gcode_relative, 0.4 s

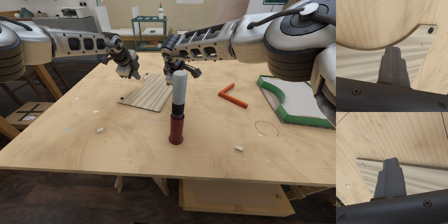R 648 -1 56, 52 -10 -85, -82 22 -53, 0. L 700 195 56, 50 -18 -85, 82 -22 53, 0. Base. Head 4 42. Camera 123 6 353, 74 5 -67, 7 -100 0

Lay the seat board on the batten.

T1 G91 G1 X2.5 Y7.8 Z-25.3
T2 G91 G1 X-1.5 Y-1.4 Z-26.0
